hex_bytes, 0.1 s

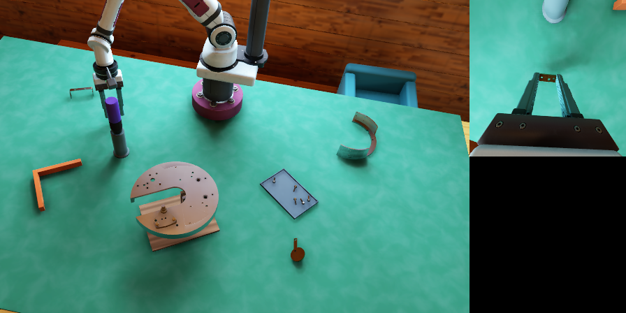R -305 1004 973, 4 99 -16, -95 -1 -30, 35. Camera 1042, 6 77 63, 100 -7 0

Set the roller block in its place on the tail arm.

8018027FA800800800FFF
